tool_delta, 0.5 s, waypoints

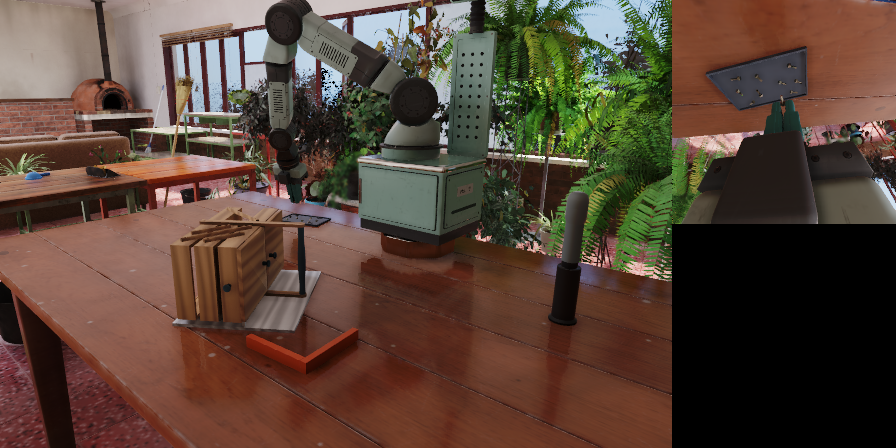R -131 329 1505, 12 92 36, -88 -7 46, 6. Camera 1165, 0 27 96, 100 1 0

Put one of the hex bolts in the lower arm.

R635517365453483467494
